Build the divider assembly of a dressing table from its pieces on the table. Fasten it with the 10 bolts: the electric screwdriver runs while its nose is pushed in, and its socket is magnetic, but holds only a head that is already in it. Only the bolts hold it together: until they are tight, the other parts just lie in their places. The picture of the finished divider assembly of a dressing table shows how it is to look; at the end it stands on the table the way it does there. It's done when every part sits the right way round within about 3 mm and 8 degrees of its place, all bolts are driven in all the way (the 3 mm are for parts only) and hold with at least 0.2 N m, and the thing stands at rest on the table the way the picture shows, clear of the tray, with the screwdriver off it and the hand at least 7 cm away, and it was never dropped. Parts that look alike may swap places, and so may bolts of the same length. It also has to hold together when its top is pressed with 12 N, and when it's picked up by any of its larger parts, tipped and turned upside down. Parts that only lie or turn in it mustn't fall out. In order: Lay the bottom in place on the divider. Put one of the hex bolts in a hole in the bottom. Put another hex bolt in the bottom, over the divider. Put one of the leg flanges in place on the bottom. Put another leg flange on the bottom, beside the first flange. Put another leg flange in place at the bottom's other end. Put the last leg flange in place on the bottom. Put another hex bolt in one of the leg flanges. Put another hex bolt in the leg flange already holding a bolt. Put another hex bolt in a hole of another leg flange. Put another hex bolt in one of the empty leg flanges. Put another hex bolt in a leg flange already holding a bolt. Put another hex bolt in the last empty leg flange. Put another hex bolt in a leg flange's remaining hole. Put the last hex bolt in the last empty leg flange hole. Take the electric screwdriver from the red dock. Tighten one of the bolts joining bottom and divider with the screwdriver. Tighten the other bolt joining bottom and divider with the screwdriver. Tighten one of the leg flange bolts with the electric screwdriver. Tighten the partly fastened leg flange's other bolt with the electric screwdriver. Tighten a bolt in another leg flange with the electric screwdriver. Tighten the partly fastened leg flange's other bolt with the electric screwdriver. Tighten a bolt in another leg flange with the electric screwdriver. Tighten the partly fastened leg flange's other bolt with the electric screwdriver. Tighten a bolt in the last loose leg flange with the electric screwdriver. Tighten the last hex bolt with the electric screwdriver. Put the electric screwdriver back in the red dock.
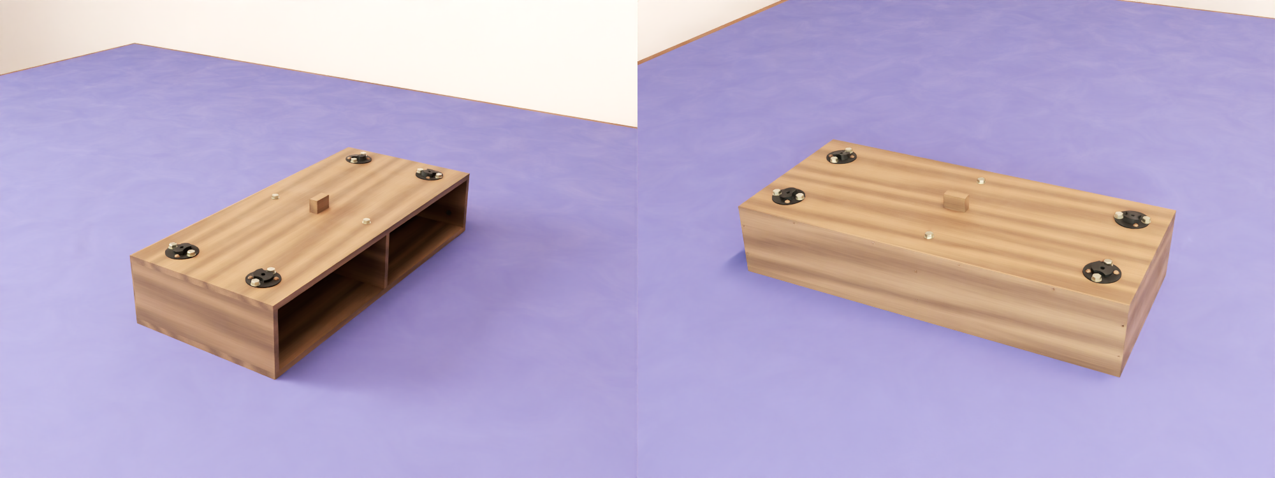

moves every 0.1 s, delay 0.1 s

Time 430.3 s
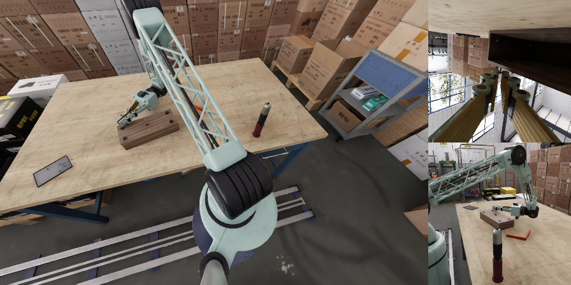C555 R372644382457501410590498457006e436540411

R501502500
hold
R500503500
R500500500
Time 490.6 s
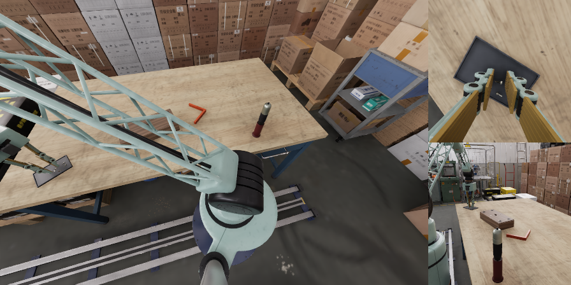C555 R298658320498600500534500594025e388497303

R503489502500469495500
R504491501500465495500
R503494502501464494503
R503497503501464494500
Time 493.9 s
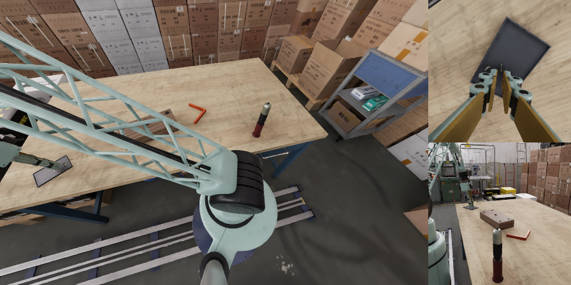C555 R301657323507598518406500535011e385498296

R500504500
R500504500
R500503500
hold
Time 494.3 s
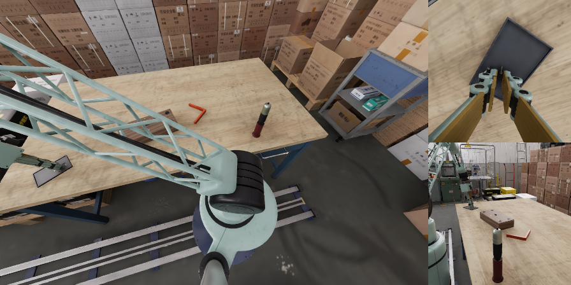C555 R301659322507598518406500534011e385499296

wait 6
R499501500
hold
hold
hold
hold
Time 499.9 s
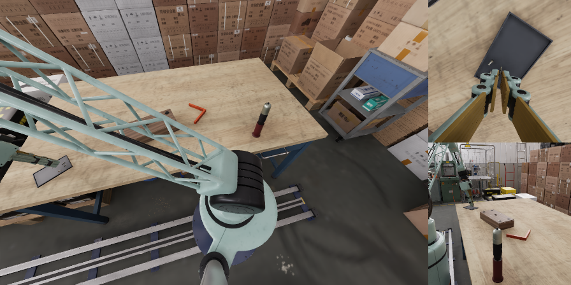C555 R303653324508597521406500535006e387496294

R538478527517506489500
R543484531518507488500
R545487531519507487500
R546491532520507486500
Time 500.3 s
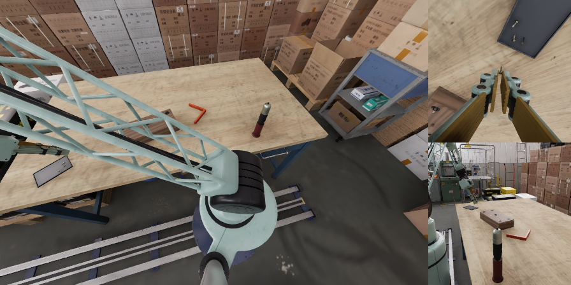C555 R320643336525588541411504545006e389493292

R546493531522506486500
R546496532523505485500
R545496532523505485500
R545498532524504485500
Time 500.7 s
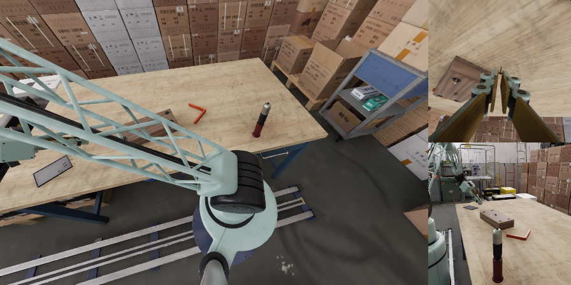C555 R337640347540571558415505552006e386497291

R545498532525502484500
R543500531526500484500
R542501530527499483500
R536503524525497484500
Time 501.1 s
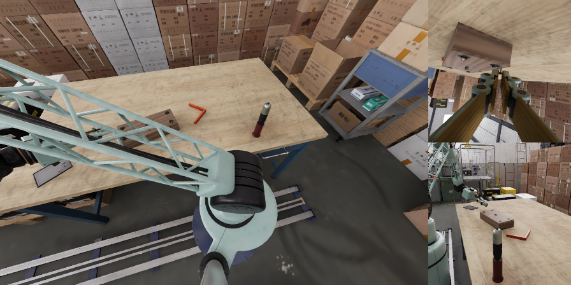C555 R358640362553536577417503556006e378509291

R528505519523495486500
R518505511517495490500
R508508505511496493500
R503506501506498496500
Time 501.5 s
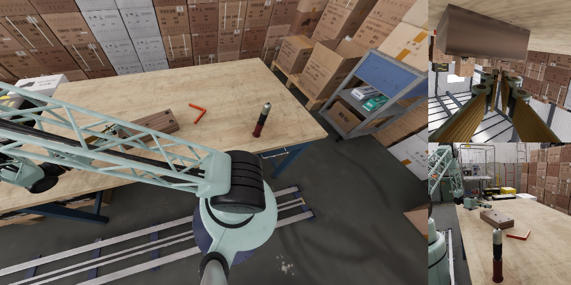C555 R368642369552506586414502552006e368526293

R501507501
hold
hold
hold
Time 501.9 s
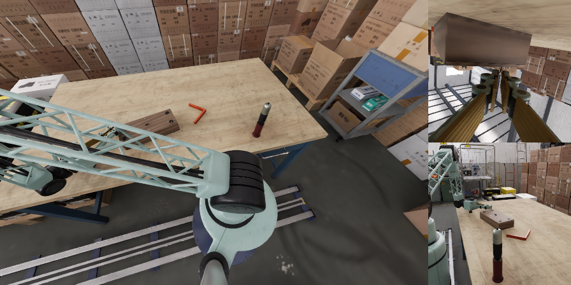C555 R369644369551501586414502550006e365532293

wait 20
R500501499
R501502498
hold
R500502499
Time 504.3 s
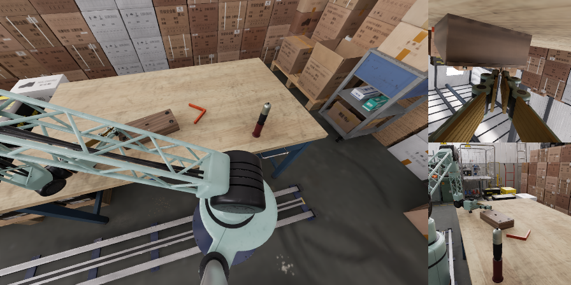C555 R369644369551501586414502551006e365532293

R499502500
R499502500
R500501500
R500501500
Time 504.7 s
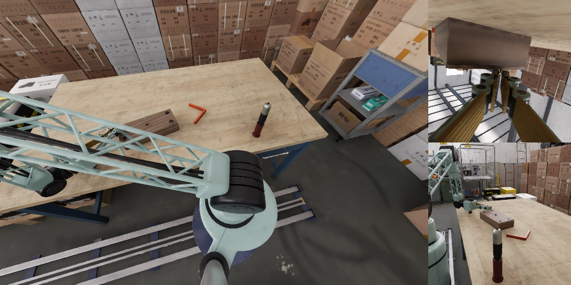C555 R368645368551501586414502551006e365533292

R500502500
R500502500
R500502500
hold
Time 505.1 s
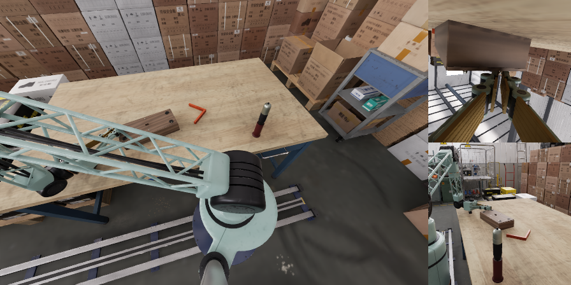C555 R368646368551501586414502551006e364534292

R500501500
hold
hold
hold
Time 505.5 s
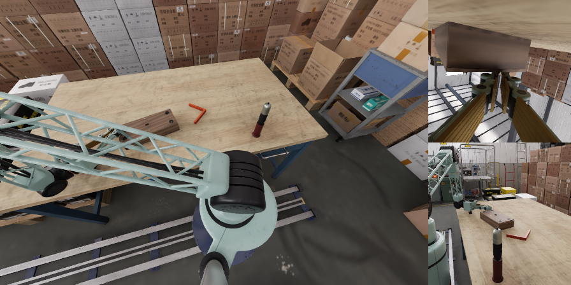C555 R368646368551501586414502551006e364534292

hold
hold
R500500500500500500505
hold
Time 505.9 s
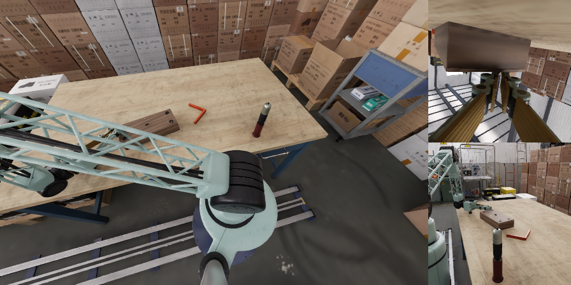C555 R368646368551501586414502551006e364534292

hold
hold
hold
hold
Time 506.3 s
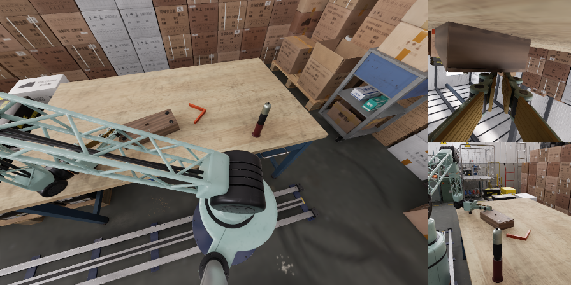C555 R368646368551501586414502551011e364534292

hold
hold
hold
hold
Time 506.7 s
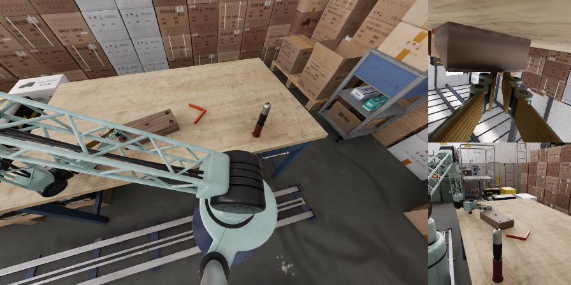C555 R368646368551501586414502551011e364534292

hold
hold
hold
hold
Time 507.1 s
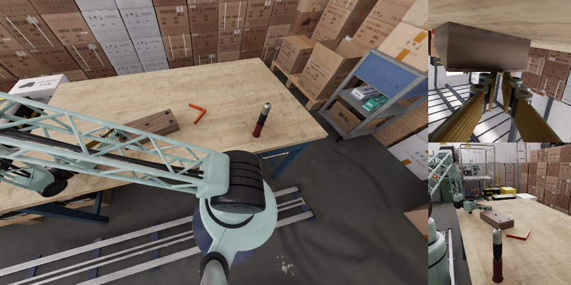C555 R368646368551501586414502551011e364534292

hold
hold
hold
hold
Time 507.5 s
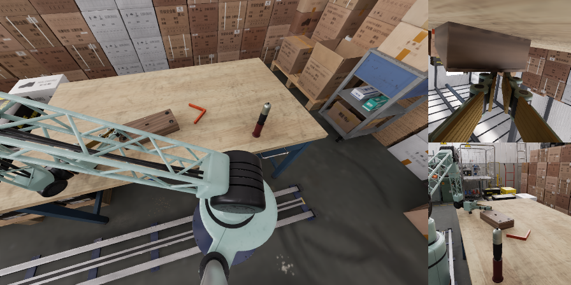C555 R368646368551501586414502551011e364534292

hold
hold
hold
hold
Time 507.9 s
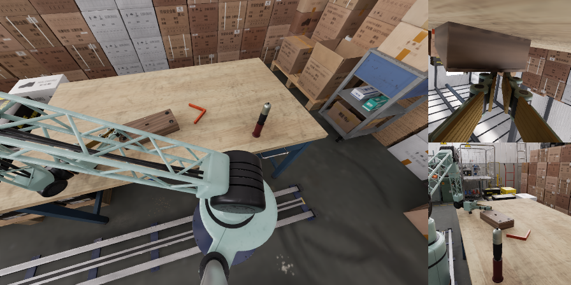C555 R368646368551501586414502551011e364534292

hold
hold
hold
hold
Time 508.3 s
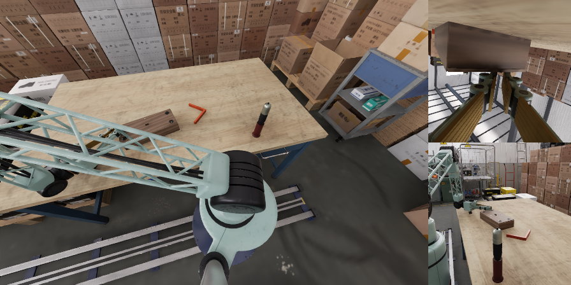C555 R368646368551501586414502551011e364534292

hold
hold
hold
hold
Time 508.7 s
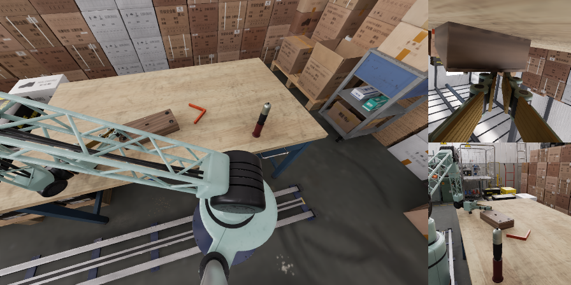C555 R368646368551501586414502551011e364534292

hold
hold
hold
hold
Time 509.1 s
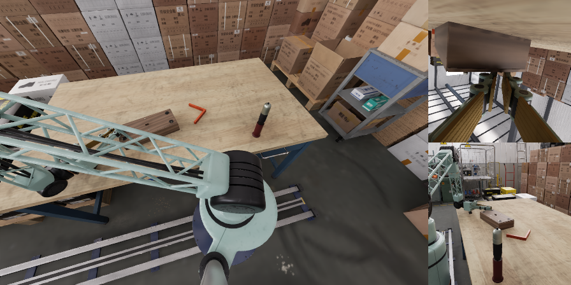C555 R368646368551501586414502551011e364534292

hold
hold
hold
hold
hold
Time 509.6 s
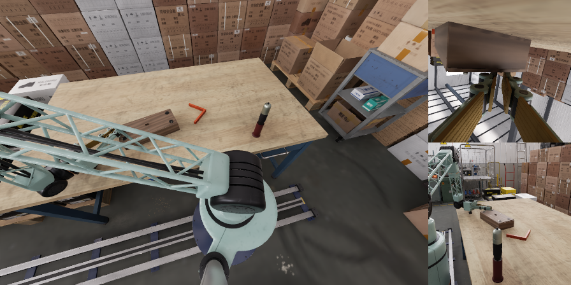C555 R368646368551501586414502551011e364534292

hold
hold
hold
hold
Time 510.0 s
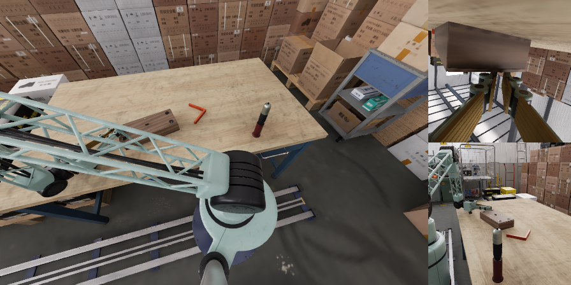C555 R368646368551501586414502551011e364534292

hold
hold
hold
hold
hold
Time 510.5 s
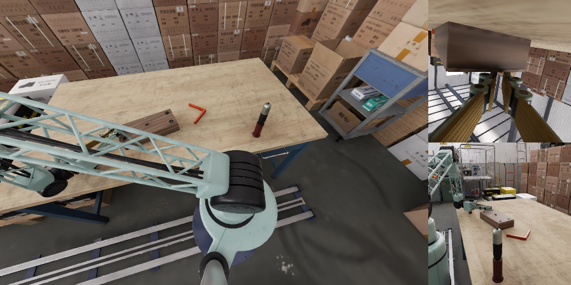C555 R368646368551501586414502551011e364534292

hold
hold
hold
hold
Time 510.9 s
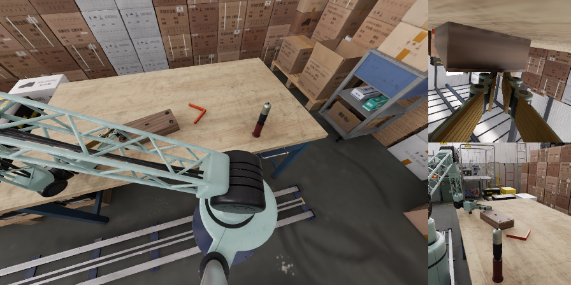C555 R368646368551501586414502551011e364534292

hold
hold
hold
hold
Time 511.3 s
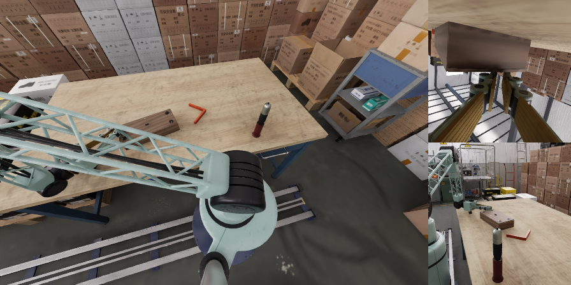C555 R368646368551501586414502551011e364534292

hold
hold
hold
hold
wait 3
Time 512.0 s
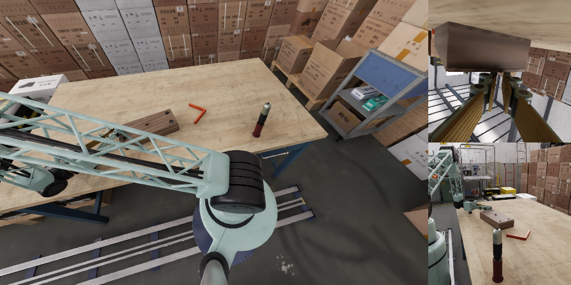C555 R368646368551501586414502551011e364534292

hold
hold
hold
hold
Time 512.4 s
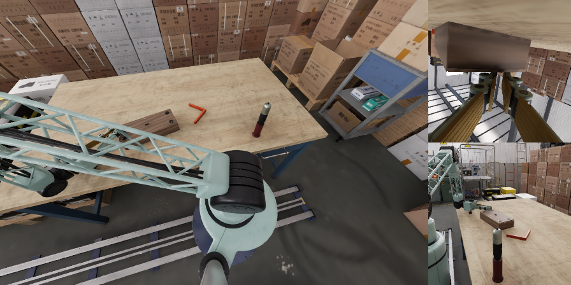C555 R368646368551501586414502551011e364534292

hold
hold
hold
hold
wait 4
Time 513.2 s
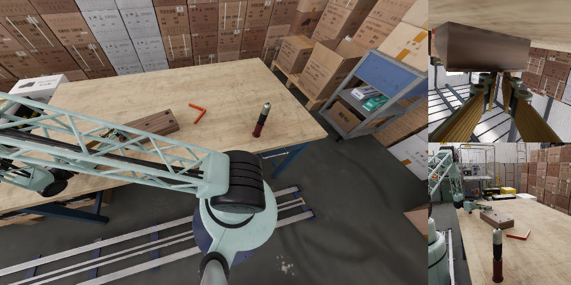C555 R368646368551501586414502551011e364534292

hold
hold
hold
hold
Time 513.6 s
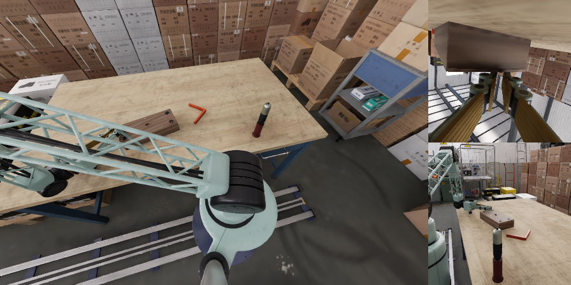C555 R368646368551501586414502551011e364534292

hold
hold
hold
hold
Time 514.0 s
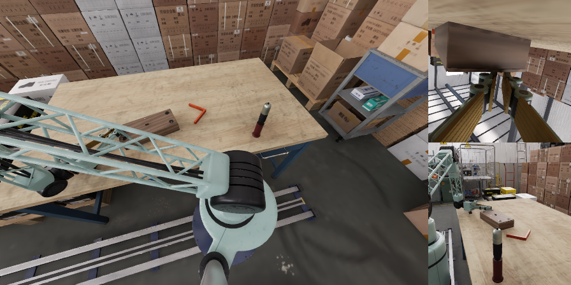C555 R368646368551501586414502551011e364534292

hold
hold
hold
hold
hold
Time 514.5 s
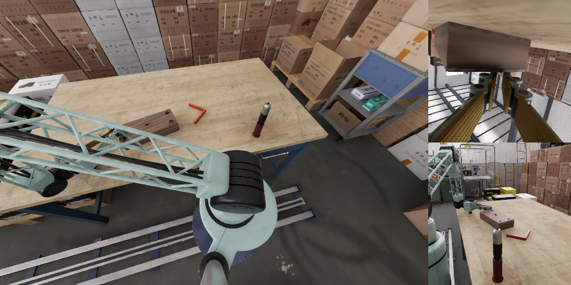C555 R368646368551501586414502551011e364534292

R500497500
R500490499
R498485498499502504519
R495486496497506512500
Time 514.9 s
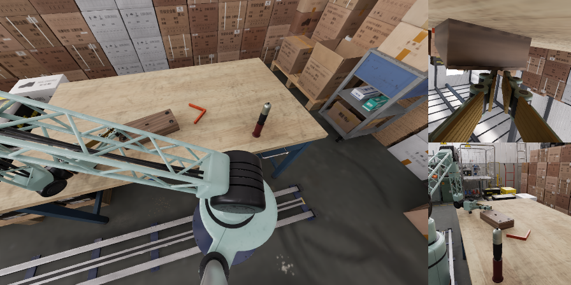C555 R369645368551501586414502551011e365533292

R489489493494509520500
R480492488491511527500
R473495484490513531500
R468498481489514533500
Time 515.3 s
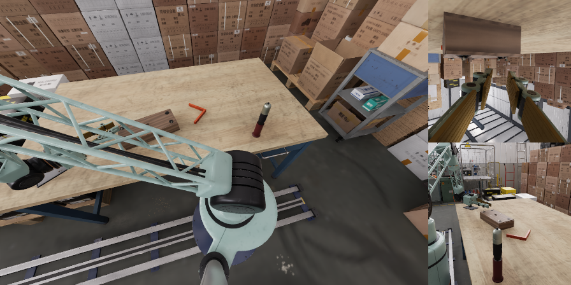C555 R364639365557521580421485560030e372519293

R464500478489514533500
R461500476488515532500
R459502475487515532500
R457503475487516532500
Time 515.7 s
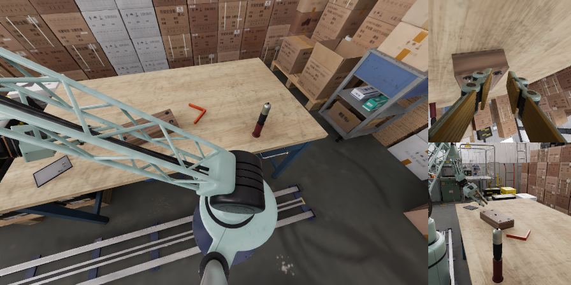C555 R350639356554557562448464578030e382503295

R456503474487517531500
R454505475486518529500
R454507475486519528500
R453508476486520527500
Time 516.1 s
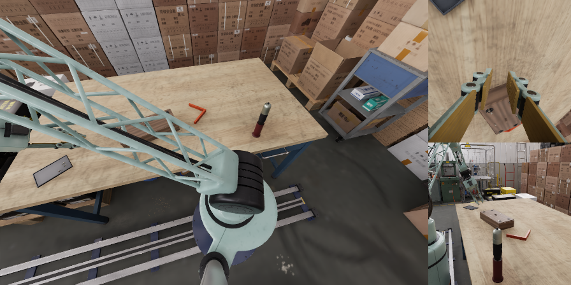C555 R334640347539582543481462590030e389494298

R455510475486520525500
R457514475485521523500
R463518477486521520500
R472520483488519517500
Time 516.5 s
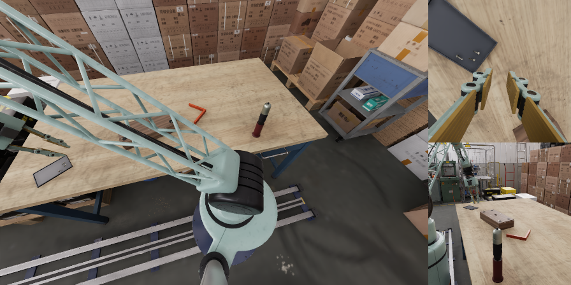C555 R313645335514598517524480595030e392492303

R481520488490515513500
R491517494493511508500
R497512497495507505500
R500507498
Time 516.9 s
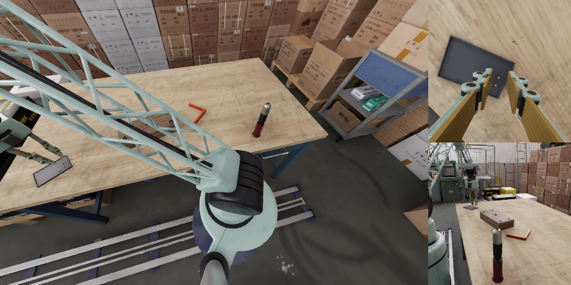C555 R304652329501600503547497588030e392493307

hold
hold
hold
hold
